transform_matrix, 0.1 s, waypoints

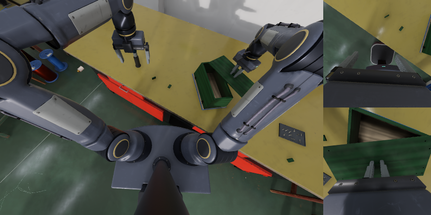R 482 -404 961, 0 0 -100, 85 52 -1, 17. L 421 144 1094, 1 0 -100, 0 -100 0, 110. Base. Camera 31 2 1469, 39 2 -92, 5 -100 0
right matrix: -0.521 0.854 -0.003 0.482 0.854 0.521 -0.004 -0.404 -0.002 -0.005 -1.000 0.961; gripper: 0.017
left matrix: 1.000 0.003 0.008 0.421 0.003 -1.000 0.002 0.144 0.008 -0.002 -1.000 1.094; gripper: 0.110
base: 0.000 0.000 0.000

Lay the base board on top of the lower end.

right matrix: -0.257 0.966 -0.005 0.495 0.966 0.257 0.006 -0.367 0.007 -0.003 -1.000 0.949; gripper: 0.000
left matrix: 1.000 0.003 0.008 0.421 0.003 -1.000 0.001 0.144 0.008 -0.001 -1.000 1.095
base: 0.000 0.000 0.001
